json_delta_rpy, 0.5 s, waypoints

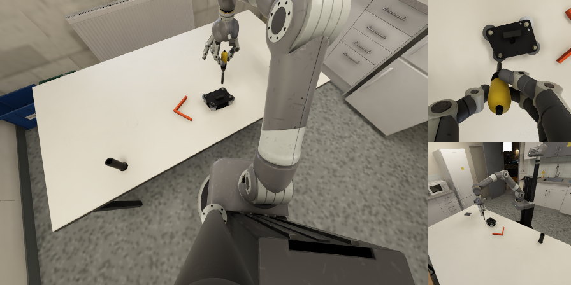R 669 172 246, 2 1 -100, -26 97 0, 21, tips 0 -24 175, 30 7 177, 0 20 177, -30 94 177. Base. Head 5 68. Camera -3 162 757, 37 3 -93, 9 -100 0

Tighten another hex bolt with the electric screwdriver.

{"arm": {"position": {"x": -15.7, "y": -2.4, "z": -3.6}, "rotation": {"roll": -0.1, "pitch": 0.6, "yaw": 0.0}, "grip": 0.04, "thumb": {"thumb_x": 0.0, "thumb_y": 16.7, "thumb_z": -6.2}, "index": {"index_x": 0.0, "index_y": -9.8, "index_z": -4.7}, "middle": {"middle_x": 0.0, "middle_y": -17.0, "middle_z": -6.8}, "ring": {"ring_x": 0.0, "ring_y": 0.5, "ring_z": -0.4}}, "base": {"forward": 0.1, "left": 0.0, "turn_left": 0.0}}
